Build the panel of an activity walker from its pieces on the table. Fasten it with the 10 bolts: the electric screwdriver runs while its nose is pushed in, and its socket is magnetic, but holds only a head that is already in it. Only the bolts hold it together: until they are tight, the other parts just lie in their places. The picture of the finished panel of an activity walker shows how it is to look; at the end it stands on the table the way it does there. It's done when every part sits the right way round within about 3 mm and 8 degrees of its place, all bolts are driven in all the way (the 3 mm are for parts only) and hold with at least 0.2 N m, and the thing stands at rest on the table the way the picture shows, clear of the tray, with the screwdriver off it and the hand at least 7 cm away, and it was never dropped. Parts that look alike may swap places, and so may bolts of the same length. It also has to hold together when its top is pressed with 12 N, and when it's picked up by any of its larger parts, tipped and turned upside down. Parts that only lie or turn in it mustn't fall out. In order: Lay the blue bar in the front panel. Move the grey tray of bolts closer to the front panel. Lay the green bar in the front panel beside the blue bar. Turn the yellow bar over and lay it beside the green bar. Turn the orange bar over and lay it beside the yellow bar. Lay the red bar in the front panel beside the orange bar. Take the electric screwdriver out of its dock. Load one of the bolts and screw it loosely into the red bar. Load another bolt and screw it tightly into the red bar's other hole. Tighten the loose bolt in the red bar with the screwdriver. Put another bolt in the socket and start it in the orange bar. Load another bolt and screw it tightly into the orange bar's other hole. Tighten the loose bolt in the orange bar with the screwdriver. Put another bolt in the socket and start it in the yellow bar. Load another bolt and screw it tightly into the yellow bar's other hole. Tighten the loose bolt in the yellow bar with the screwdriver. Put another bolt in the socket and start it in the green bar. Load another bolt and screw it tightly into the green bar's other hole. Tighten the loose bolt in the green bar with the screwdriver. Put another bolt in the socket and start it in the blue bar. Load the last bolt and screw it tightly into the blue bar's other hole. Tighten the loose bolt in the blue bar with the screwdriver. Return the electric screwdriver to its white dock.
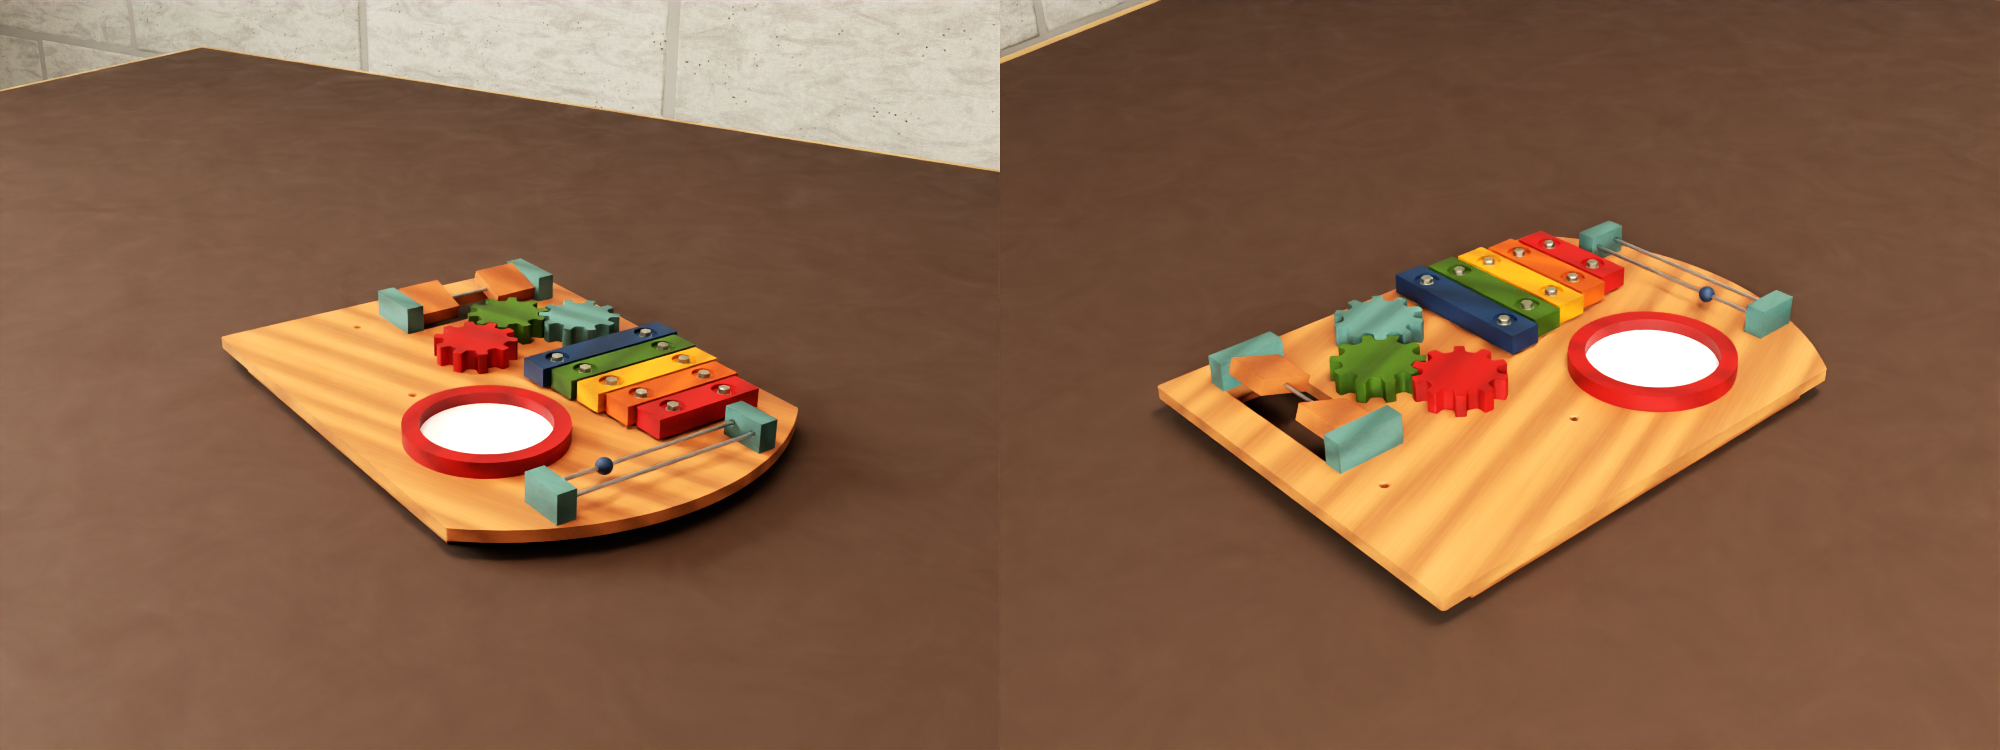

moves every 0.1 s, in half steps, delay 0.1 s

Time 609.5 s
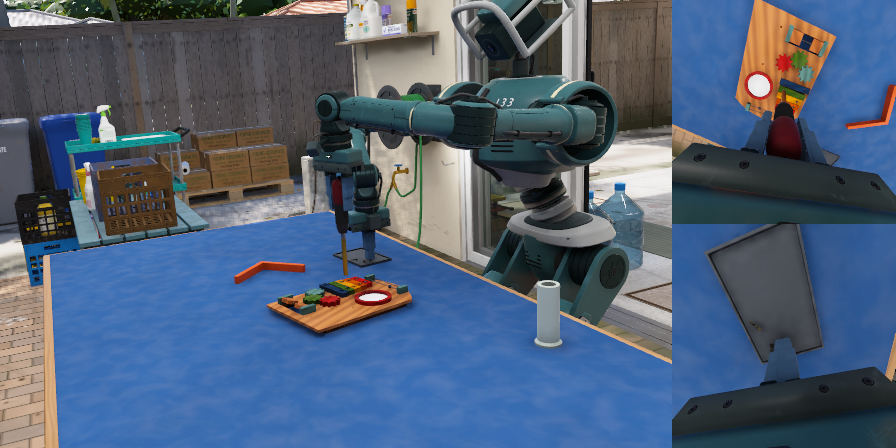C514 R514629677500600500590500543000e512545747 L499579607501600501431500573035e562534568

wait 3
R502500501
R504500500
R506500501
R506500501
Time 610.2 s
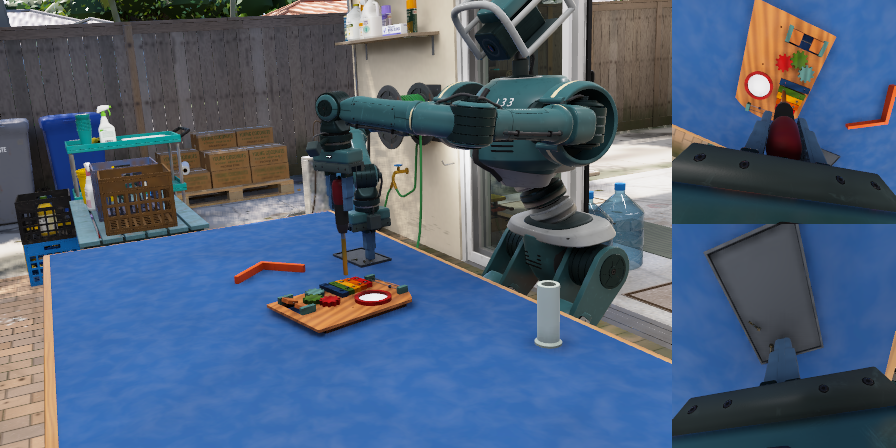C514 R514629678500600500590500543000e512545747 L499579607501600501431500573035e562534568

R506500501
R506500501
hold
R502496501
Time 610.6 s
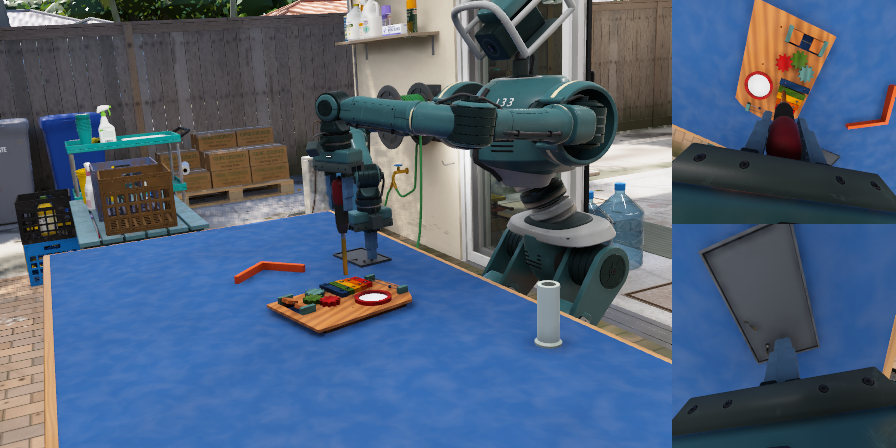C514 R516629678500600500590500543000e512545747 L499579607501600501431500573035e562534568

R500490500500500500514
R501482494499500502508
R506476485499500502511
R506478481500500500500
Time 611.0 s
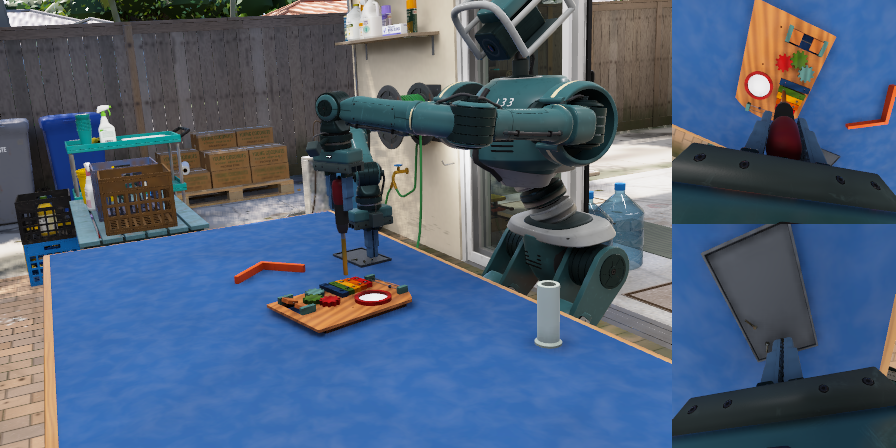C514 R516627678500600500590500543008e512544747 L499579607501600501431500573035e562534568

R505486482
R502494488
hold
hold
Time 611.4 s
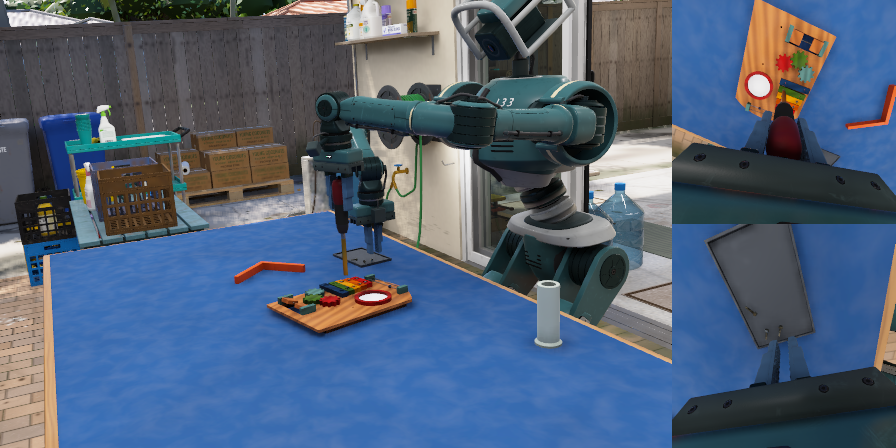C514 R517624674500600500590500543011e511543744 L499579607501600501431500573035e562534568

hold
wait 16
R497500498500502500500
R488502493500506500500
R479504488500512500500
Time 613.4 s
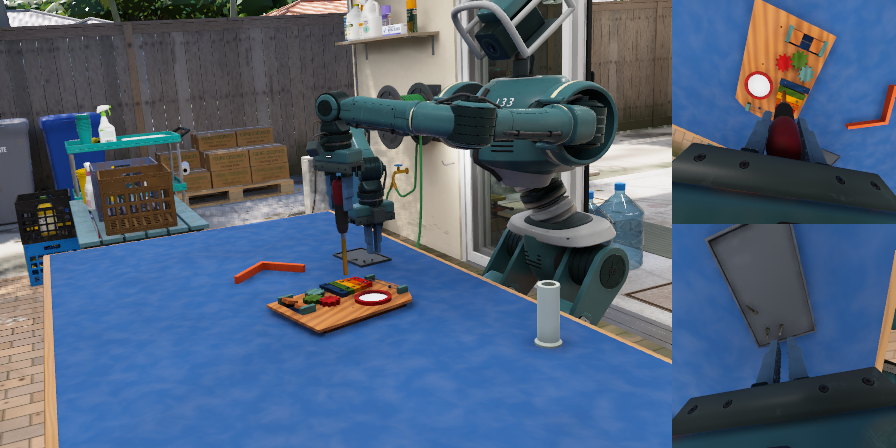C514 R516624674500600500591500542011e511543744 L499579607501600501431500573035e562534568

R476504489500514500500
R480502491500512500500
hold
R497500498
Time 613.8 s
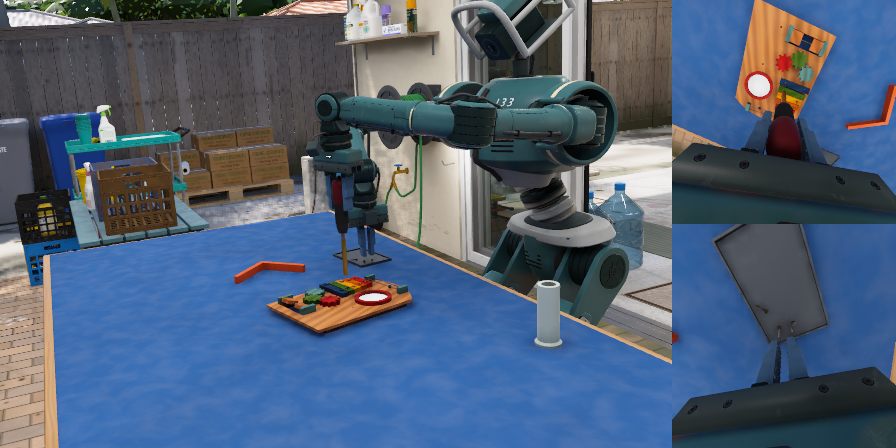C514 R512625671500600500594500534011e510544742 L499579607501600501431500573035e562534568

hold
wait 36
R498504503
R498506508500498500500
R497508510
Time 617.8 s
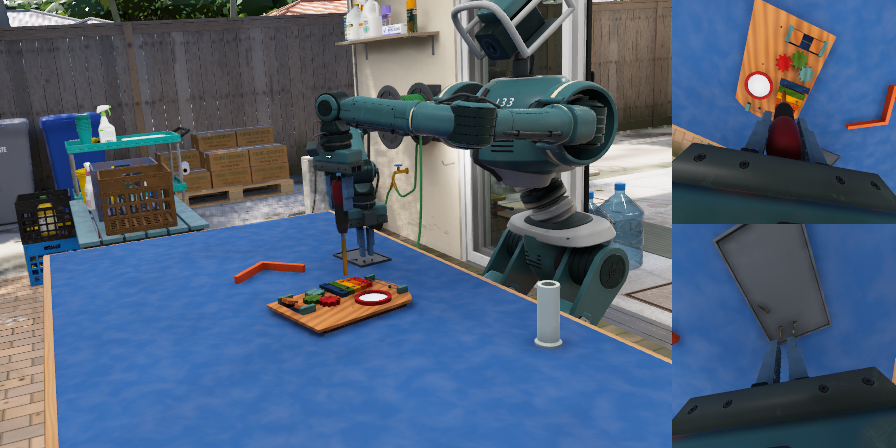C514 R512625672500600500594500534011e510544742 L499579607501600501431500573035e562534568

R497506510500498500500
R497506510500498500500
R497506510
R497506510500498500500
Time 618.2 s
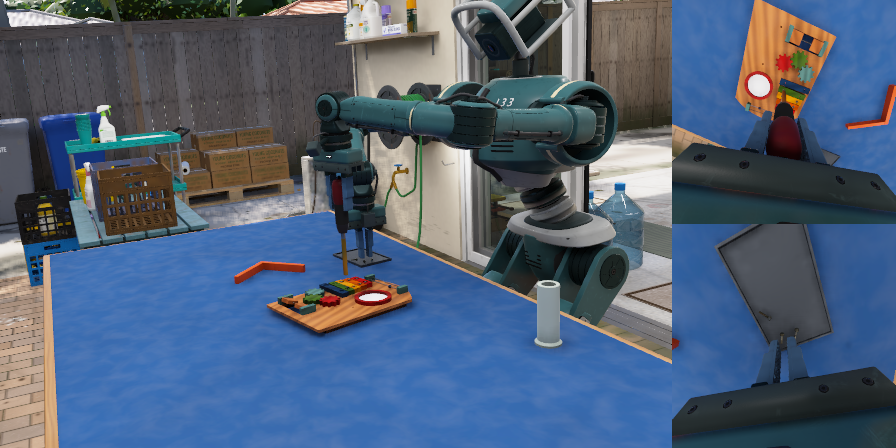C514 R511626674500600500594500535011e511545744 L499579607501600501431500573035e562534568

R495506509501496503500
R496504507
R496504507500498500500
R498504508
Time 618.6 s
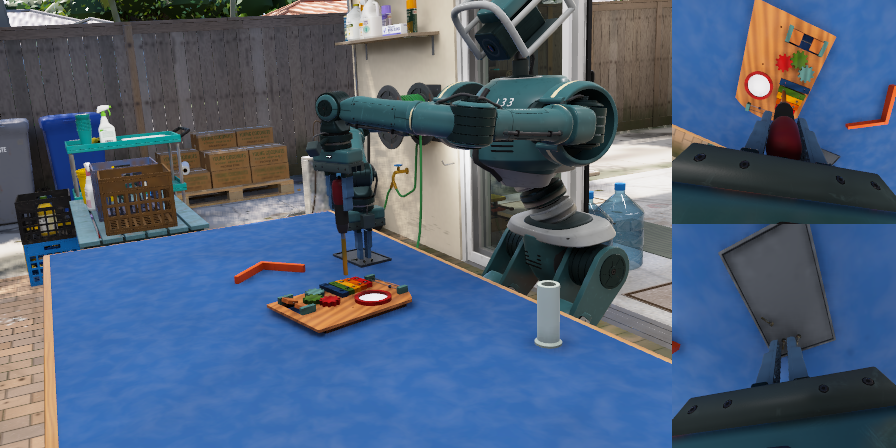C514 R510628675499600500593501537011e511545745 L499579607501600501431500573035e562534568

R498506508500498500500
R499508506
R499510502
R500510500
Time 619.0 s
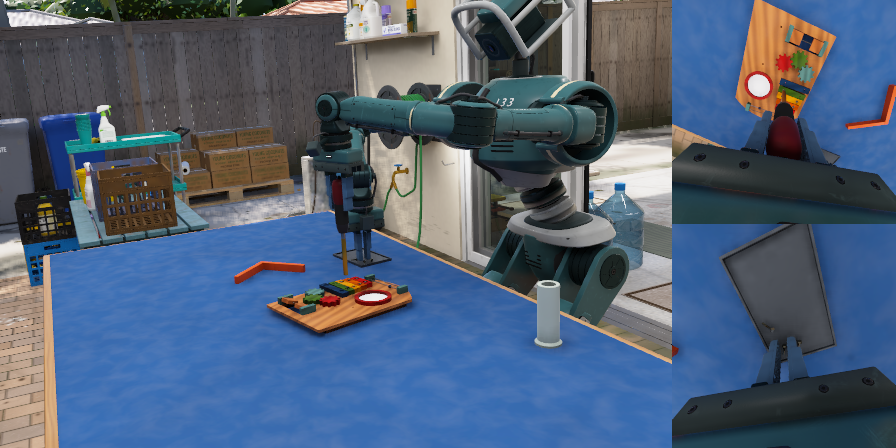C514 R510629677499600500592501538011e512545746 L499579607501600501431500573035e562534568

R500510500e498498496
R501508503
R500506500
R500500500 L500498500
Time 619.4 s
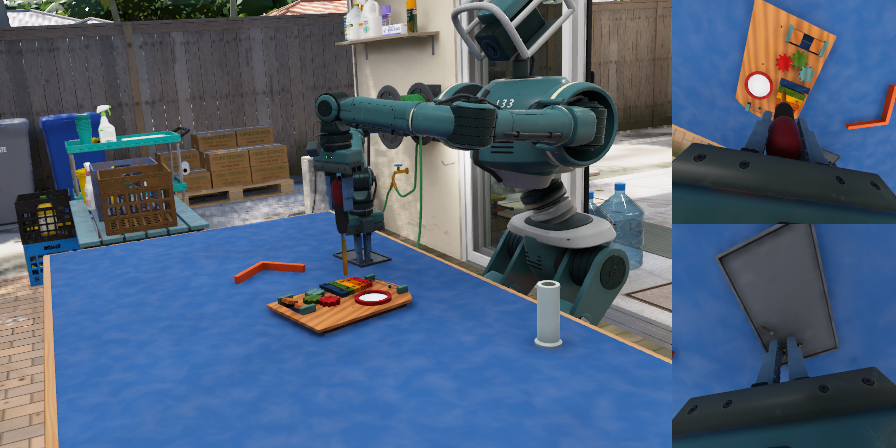C514 R510631677499600500592501538011e511546746 L499579607501600501431500573035e562535568

hold
hold
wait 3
R500500500500500500489
hold
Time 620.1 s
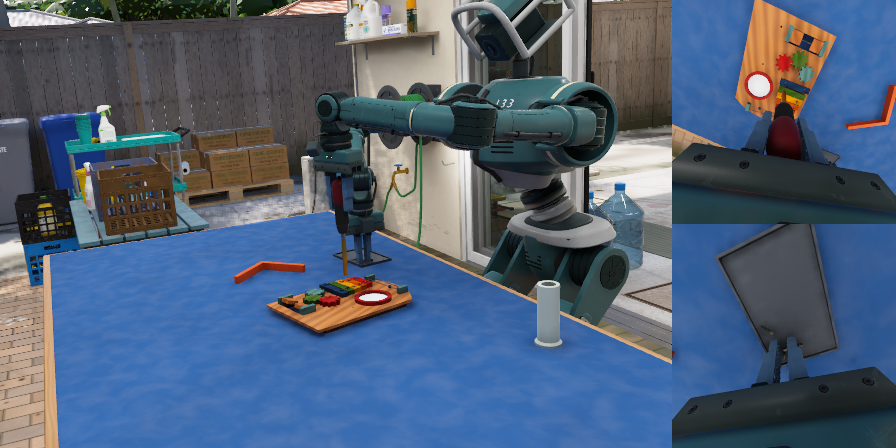C514 R510631677499600500592501538011e511546746 L499579607501600501431500573035e562534568

hold
hold
hold
R498498503
R496498507
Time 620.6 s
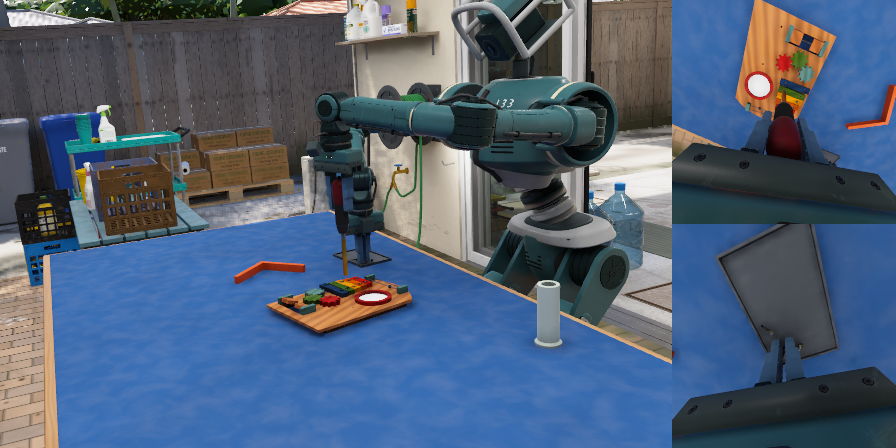C514 R510631677499600500592501538006e511546746 L499579606501600501431500573035e562534568

R493498508
R494500506500500500514
R496500502500500500504
R501500498
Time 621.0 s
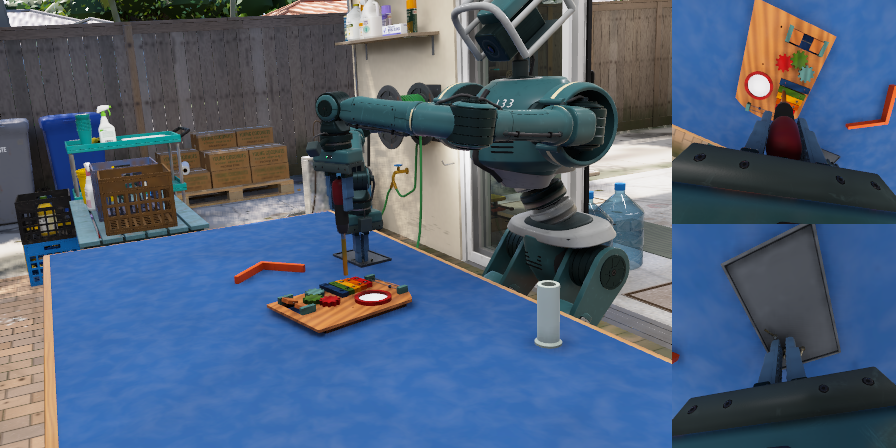C514 R508630678499600500592501538012e512545747 L499579607501600501431500573035e562534568

R505500491
R507500483
R509500480
R509500480
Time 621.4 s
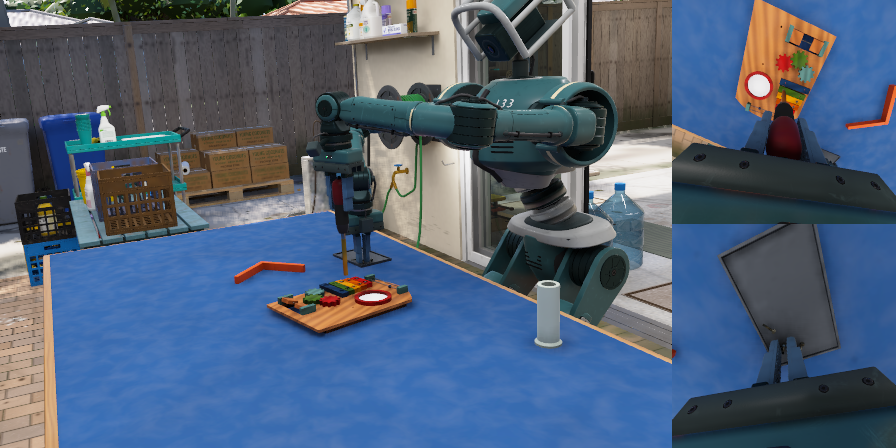C514 R509630676499600500592501538010e511546746 L499579606501600501431500573035e562534568

R506500485
R501500494500500500490
hold
R500500500
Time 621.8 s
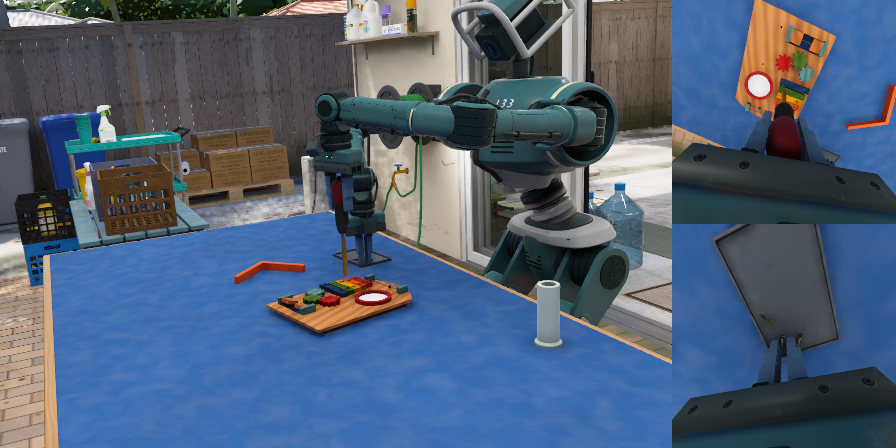C514 R510631674499600500592501538005e510546743 L499579607501600501431500573035e562534568

hold
hold
hold
hold
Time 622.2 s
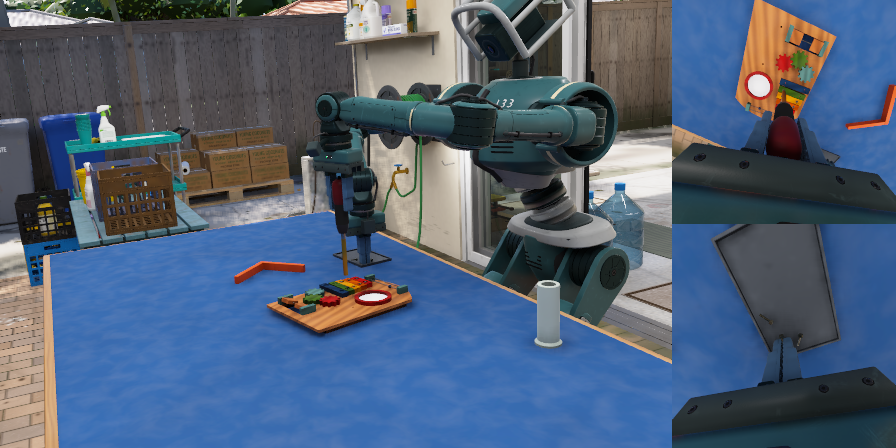C514 R510631674499600500592501538001e510546743 L499579607501600501431500573035e562534568

hold
hold
hold
hold
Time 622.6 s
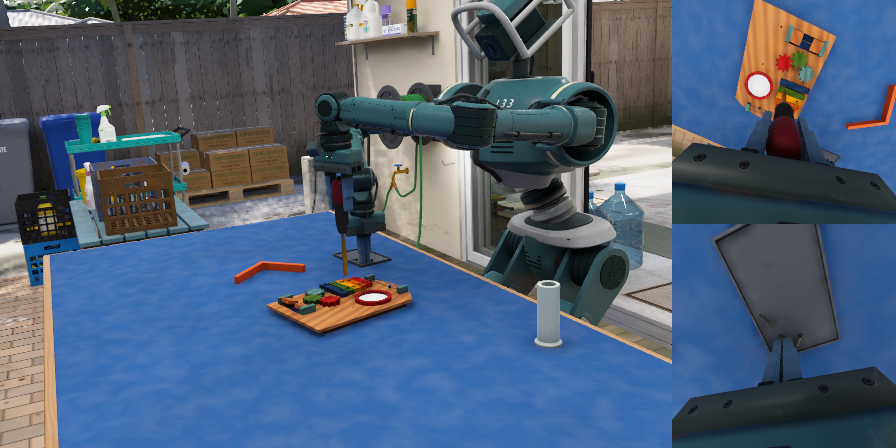C514 R510631674499600500592500538001e510546743 L499579607501600501431500573035e562534568

hold
hold
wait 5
R500498500498494499500 L500498500500502500500
R501490498494480499500 L501498503502506501500
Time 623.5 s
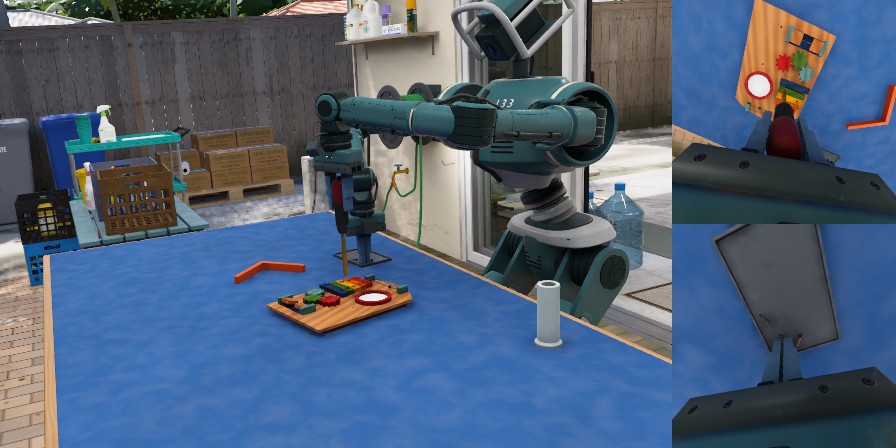C514 R510631674499600500592500539002e510546743 L499579607501600501431500573035e562534568

R503482495488462498500 L502496505505512503500
R500474491481444496500 L502494505508518502500
R497470489478432499500 L502494505510522503500
R493472484476430502500e514488528 L502494508509526505500
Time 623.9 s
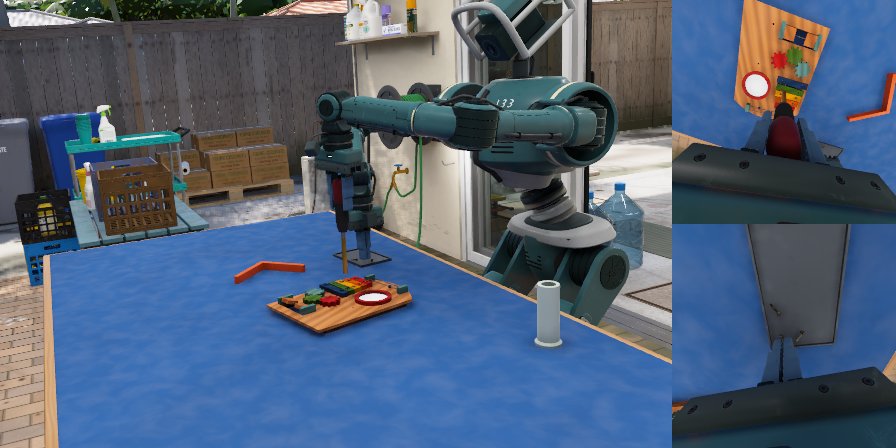C514 R510626672503599490576504565002e512545747 L499579607500600505439496579035e563535567

R491474479475430504500 L501494510510528506500
R487476474473430508500 L502494508512528507500
R485478473471428511500 L502496508511528509500
R485482473472430514500 L504492509509528508500
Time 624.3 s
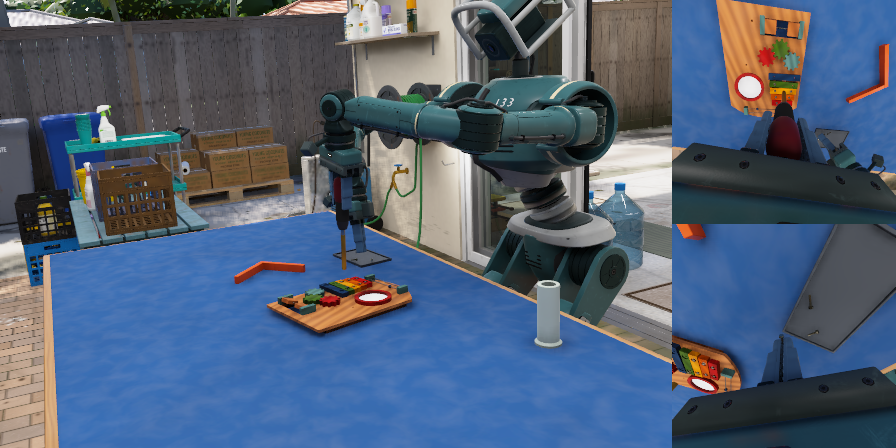C514 R508621668508596474535521591002e514544752 L499578609497599513456487589035e564536565

R485484473472432516500 L504492509509528508500
R482486471471432518500 L502494508510528510500
R481488473469434522500 L502494508510528510500
R481490473467434525500e501510503 L502492508510528510500
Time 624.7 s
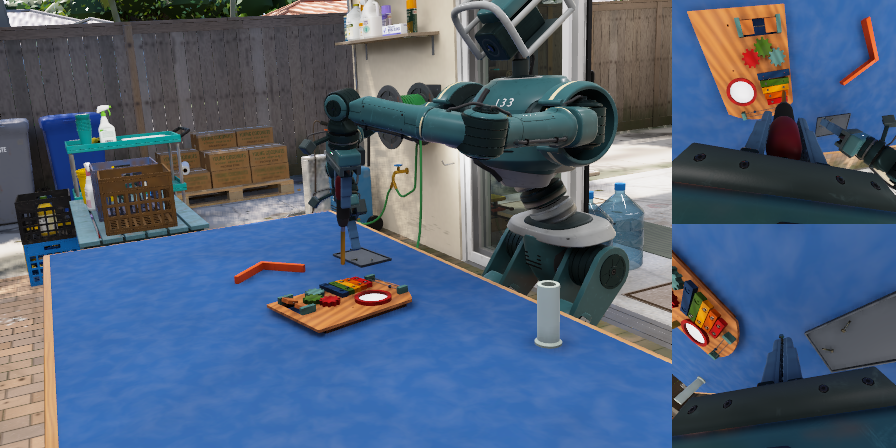C514 R505618662514591460485541590002e515546753 L500577611493598521477478595035e566538562

R479492472466436527500 L502492508510528510500e508512491
R475494472467438530500 L502494508509528512500
R476494473466440531500 L502492508509528512500
R477498471464440535500 L503496511509528512500
